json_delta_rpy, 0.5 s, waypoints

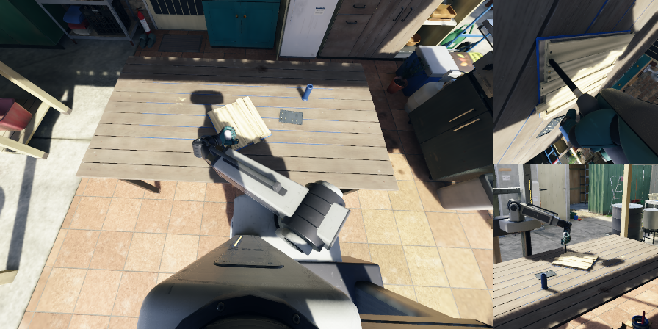R 450 220 133, 17 -97 -19, 84 24 -48, 0, tips 38 65 101, 19 31 73, 5 29 74, -8 26 68, -21 28 64. Base. Camera 7 175 884, 36 1 -93, 3 -100 0

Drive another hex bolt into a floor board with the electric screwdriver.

{"arm": {"position": {"x": 2.6, "y": -2.1, "z": -0.7}, "rotation": {"roll": 0.2, "pitch": -1.3, "yaw": -1.5}, "thumb": {"thumb_x": -2.7, "thumb_y": 7.7, "thumb_z": -4.6}, "index": {"index_x": 1.0, "index_y": -0.7, "index_z": -1.2}, "middle": {"middle_x": 0.0, "middle_y": 0.0, "middle_z": -0.1}, "ring": {"ring_x": 0.0, "ring_y": 1.9, "ring_z": -16.0}, "little": {"little_x": 3.1, "little_y": -0.7, "little_z": -9.0}}, "base": {"forward": 0.0, "left": -0.1, "turn_left": 0.0}}
